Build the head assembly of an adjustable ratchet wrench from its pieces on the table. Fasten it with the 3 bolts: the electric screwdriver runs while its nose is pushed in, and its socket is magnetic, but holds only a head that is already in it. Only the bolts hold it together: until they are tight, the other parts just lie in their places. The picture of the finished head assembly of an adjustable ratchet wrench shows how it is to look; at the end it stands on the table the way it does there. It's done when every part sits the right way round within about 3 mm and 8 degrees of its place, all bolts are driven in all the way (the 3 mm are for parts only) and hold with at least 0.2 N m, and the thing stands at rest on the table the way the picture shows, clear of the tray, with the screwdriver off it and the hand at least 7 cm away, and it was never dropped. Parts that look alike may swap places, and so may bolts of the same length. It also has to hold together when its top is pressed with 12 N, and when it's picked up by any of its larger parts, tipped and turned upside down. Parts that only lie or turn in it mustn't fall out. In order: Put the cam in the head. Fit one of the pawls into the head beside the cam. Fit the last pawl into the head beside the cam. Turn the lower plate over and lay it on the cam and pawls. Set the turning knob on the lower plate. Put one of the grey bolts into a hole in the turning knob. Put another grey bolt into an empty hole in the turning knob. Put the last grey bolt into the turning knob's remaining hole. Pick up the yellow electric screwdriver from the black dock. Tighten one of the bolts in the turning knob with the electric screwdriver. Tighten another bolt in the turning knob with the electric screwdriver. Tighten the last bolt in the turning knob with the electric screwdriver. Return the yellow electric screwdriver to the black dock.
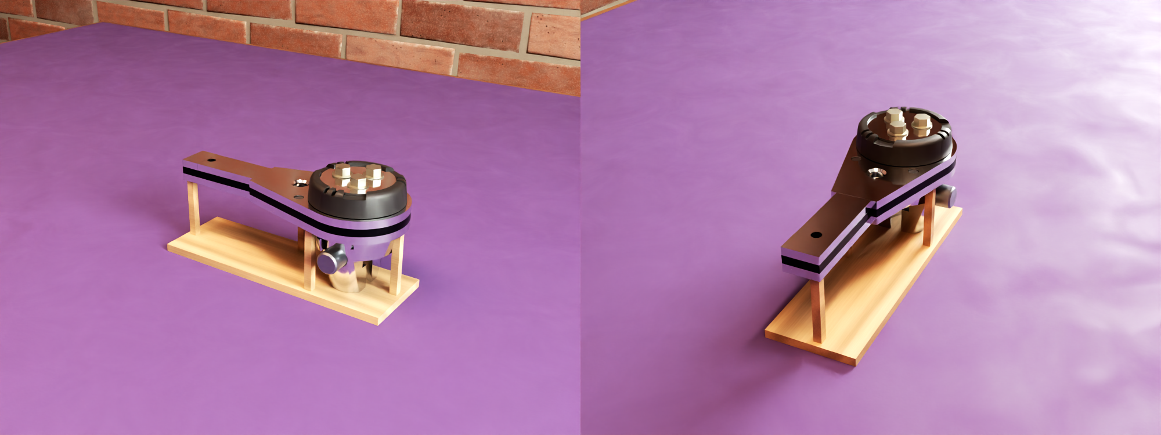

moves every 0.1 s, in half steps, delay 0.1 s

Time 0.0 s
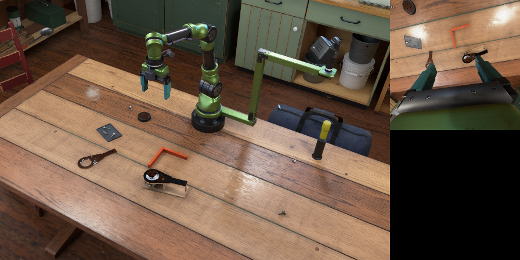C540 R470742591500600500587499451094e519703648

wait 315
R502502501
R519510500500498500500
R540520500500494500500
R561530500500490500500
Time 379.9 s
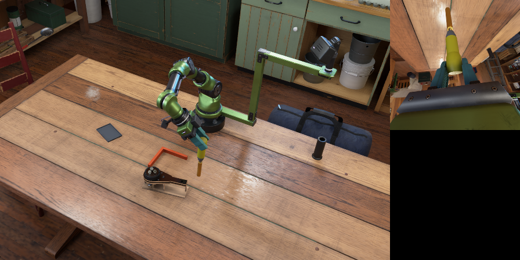C540 R513757536561579491520495598034e496725615

R394498524498522499500
R397500527496522499500
R402500528496522499500
R411500529496520499500
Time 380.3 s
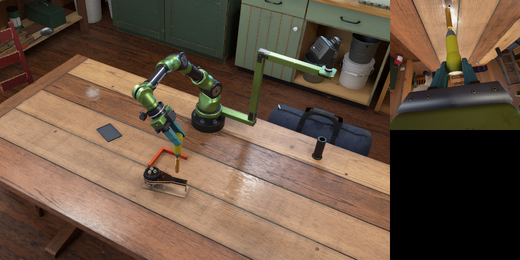C540 R491757541559578479536498593034e489723624

R421498528498518499500
R431500527498516499500
R444506523498512499500
R459512517498510499500
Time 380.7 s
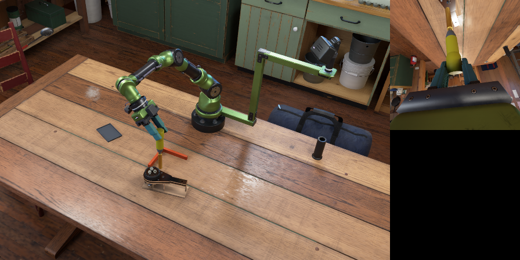C540 R476758547557577470547500588034e485723629

R476518509
R489520505500502500500
R496514501
hold
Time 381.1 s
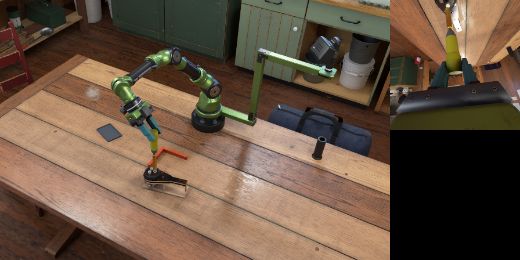C540 R473761548556576468549500587034e483723631

hold
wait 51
R501502502
R501508502
R501510502
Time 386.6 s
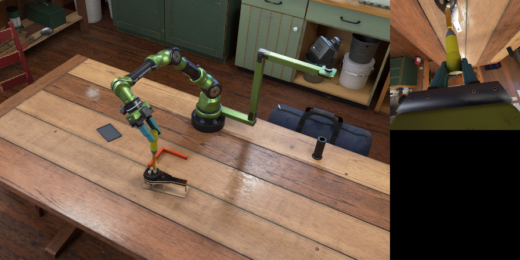C540 R473762548556576468549500587034e483723631

R501510504
R501508504
R499506502
R498506501
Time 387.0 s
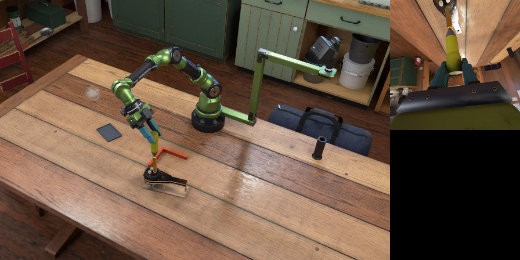C540 R473764549556576468549500587034e483723632

R498510501
R498512501
hold
R500510500
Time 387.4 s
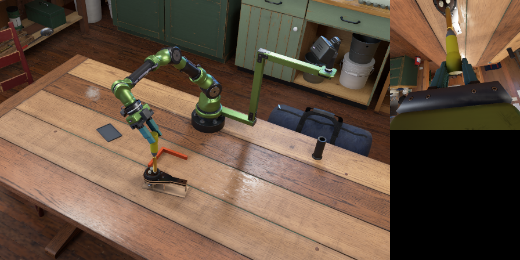C540 R473765549556576468549500587034e483723632

hold
hold
hold
R500506500
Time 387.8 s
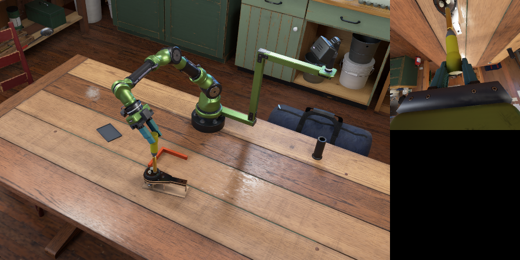C540 R473766549556576468549500587034e483723632

R501502502
R501500502
R501496502
R500492500
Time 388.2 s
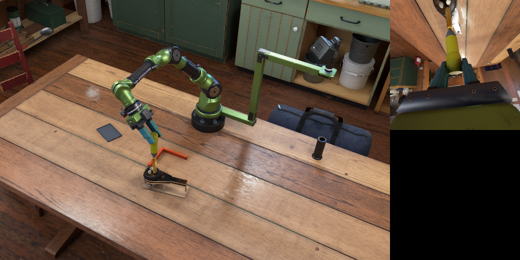C540 R472766549556576468549500587034e483723633

hold
hold
R500498500
hold
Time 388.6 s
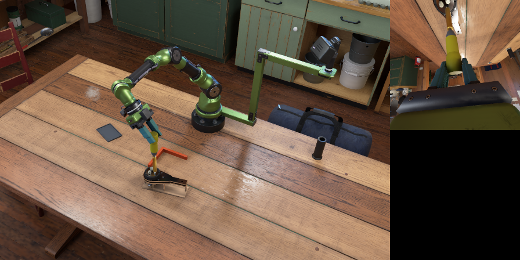C540 R472765549556576468549500587034e483723632

hold
hold
hold
hold
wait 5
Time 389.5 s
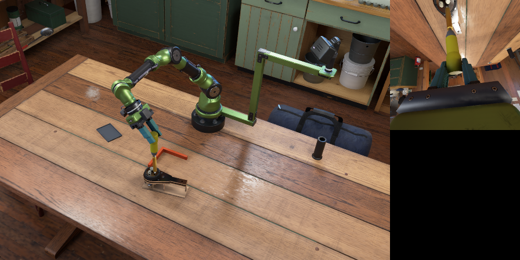C540 R473765549556576468549500587034e483723632

hold
R499500498
R499502498
R500504500
R498506501
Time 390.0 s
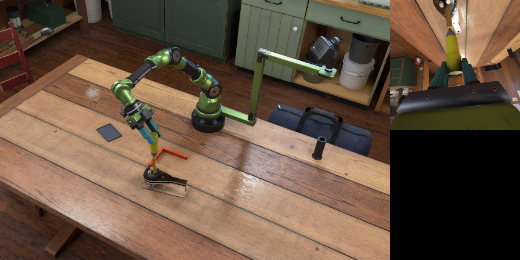C540 R473765549556576468549500587034e483723632

R498504501
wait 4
R500504500
R500506500
R500508500
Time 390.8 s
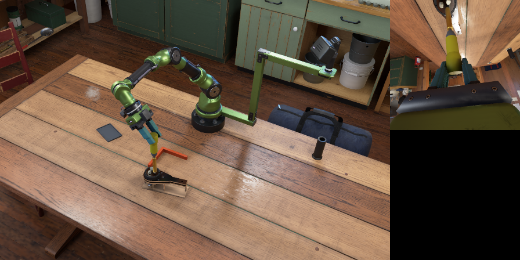C540 R472766549556576468549500587034e483723632

R500510500
hold
R501508498
R501510498
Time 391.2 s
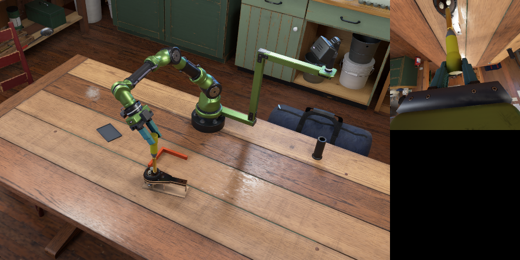C540 R472766549556576468549500587034e483723632

R500510500
hold
R500508500
R500508500
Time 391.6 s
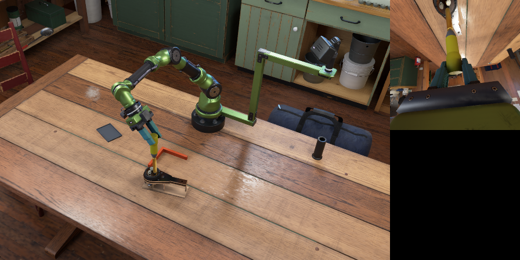C540 R472767549556576468549500587034e483723632

hold
R499508498
R499508498
hold
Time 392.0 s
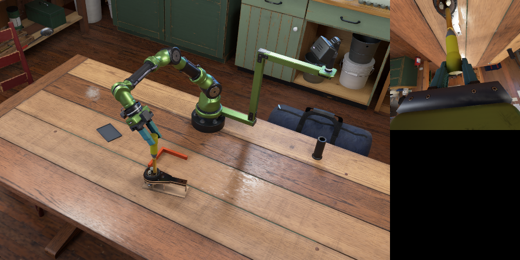C540 R472767549556576469549500587034e483723632

R500508500
hold
R500508500
hold
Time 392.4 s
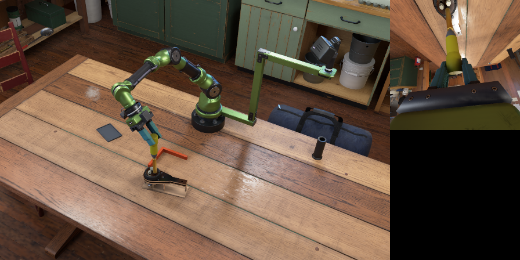C540 R472767549556576468549500587034e483723632

R499508498
R499510498
hold
hold
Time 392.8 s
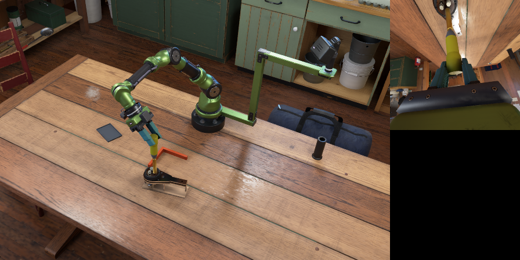C540 R472768549556576469549500587034e482723632

hold
hold
R500506500
hold
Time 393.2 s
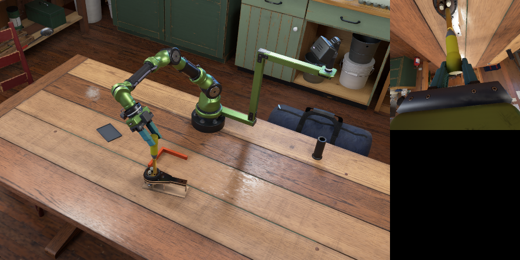C540 R472768549557576469548500588034e482723632

hold
hold
hold
hold
hold
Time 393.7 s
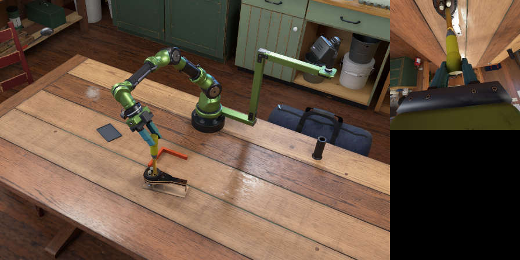C540 R472768549556576468549500587034e483723632

hold
hold
hold
hold
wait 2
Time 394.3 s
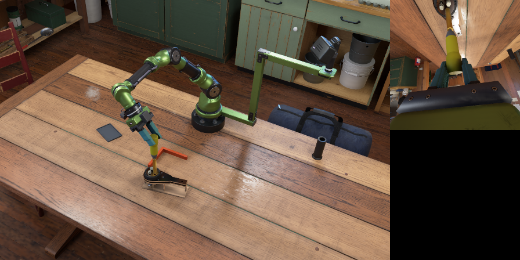C540 R472768549556576468549500587034e483723632

hold
hold
hold
hold
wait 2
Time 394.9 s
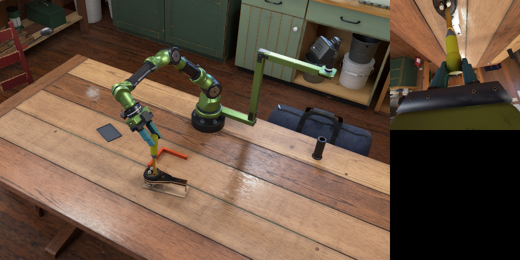C540 R472768549556576468549500587034e483723632

hold
hold
hold
hold
hold
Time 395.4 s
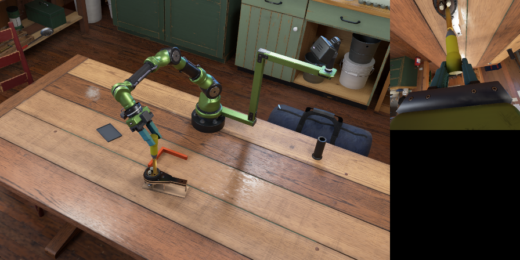C540 R472768549556576468549500587034e483723632

hold
hold
hold
hold
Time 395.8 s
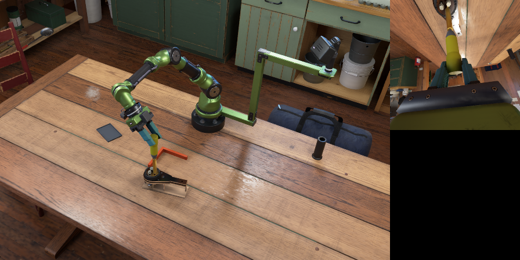C540 R472768549556576468549500587034e483723632

hold
hold
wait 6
R499502498
R500492500
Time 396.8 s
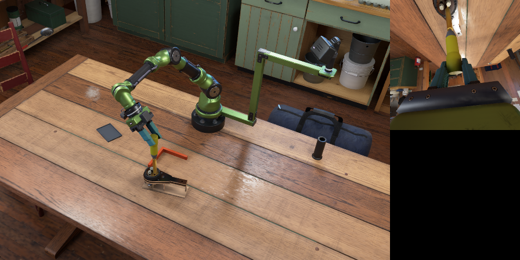C540 R472768549556576468549500587034e483723632

R498482499
R491474499
R485472498
R478482496
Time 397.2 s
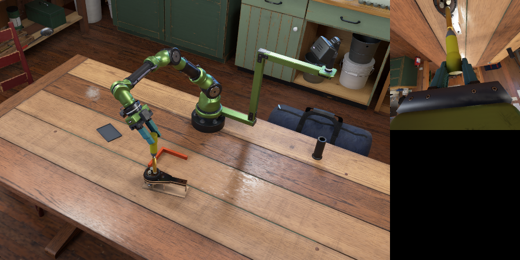C540 R471764549556577469549500587034e482724631

R477494494
R486504494
R494510495
R499508498
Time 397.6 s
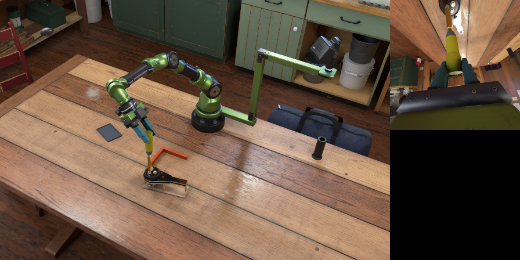C540 R468763548556576469549500587034e480727629

R501506502
R501506502
R501510502
R500510500
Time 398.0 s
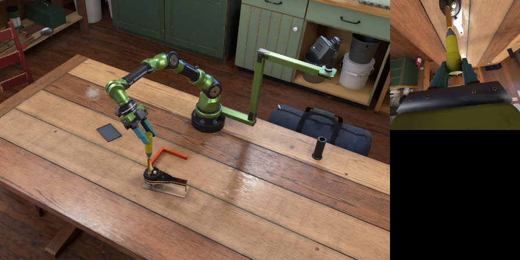C540 R467764548556576468549500587034e480727629

R500510500
hold
hold
hold
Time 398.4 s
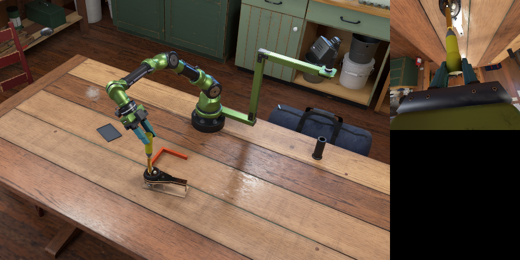C540 R467766548556576468549500587034e480727629

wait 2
R500504500
R500506500
R500508500
R500508500
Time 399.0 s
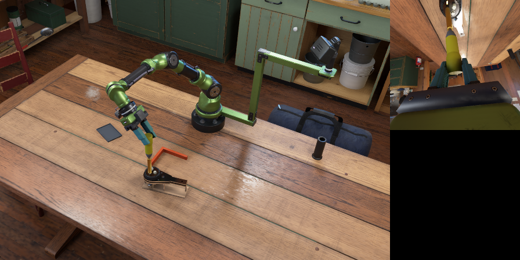C540 R467766548556576468549500587034e480727629

R500508500
R500508500
R500508500
R500510500
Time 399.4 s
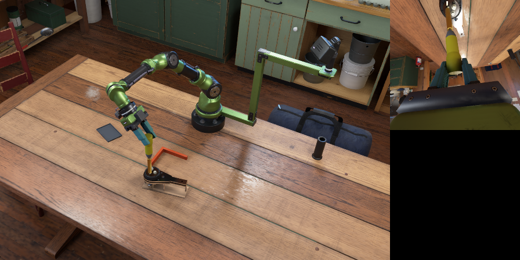C540 R467766548556576468549500587034e480727629

R499510498
R499510498
hold
hold
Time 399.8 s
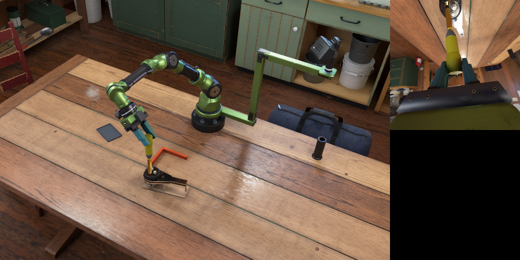C540 R467767548556576468549500587034e480727629

R500510500
hold
hold
R499510498
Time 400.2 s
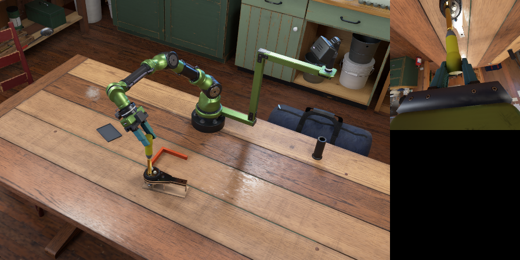C540 R467767548556576468549500587034e480727629

hold
R499510498
R499510498
hold
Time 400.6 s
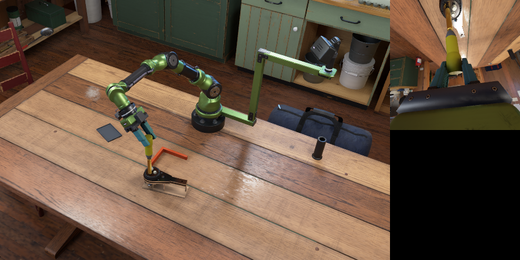C540 R467767548556576468549500587034e480727629

R500510500
hold
hold
hold
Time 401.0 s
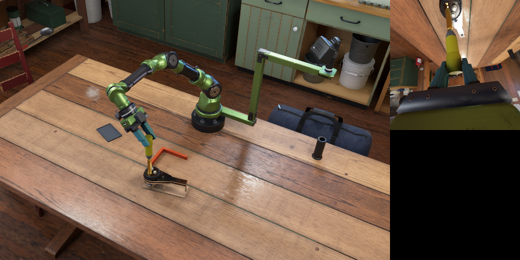C540 R467768548556576468549500587034e480727629

hold
R499508498
hold
hold
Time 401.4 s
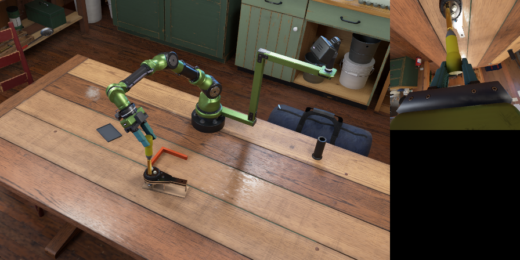C540 R467768548556576469549500587034e480727629

hold
hold
hold
hold
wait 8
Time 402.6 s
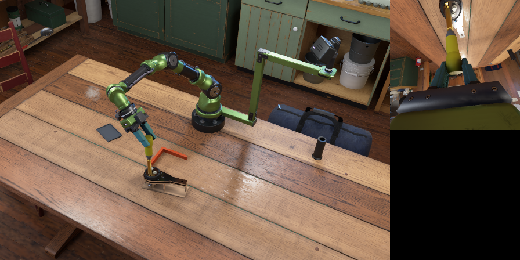C540 R467768548556576468549500587034e480727629

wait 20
R498504501
R498492501
R499482502
R502476508
R505470515
